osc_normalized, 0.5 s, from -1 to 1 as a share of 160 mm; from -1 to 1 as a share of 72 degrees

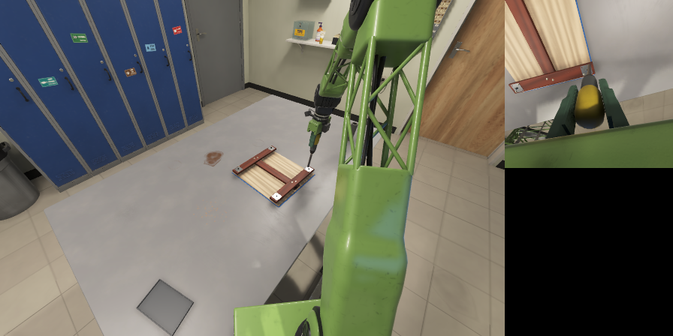R 797 -177 178, 2 2 -100, 64 -77 0, 34. Base. Head -5 42. Camera 23 187 748, 74 -7 -67, -9 -100 0

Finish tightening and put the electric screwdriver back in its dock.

[0.005, 0.009, 0.099, 0.000, 0.000, 0.000, 0.57, 0.000, 0.000, 0.000, 0.000, 0.000]
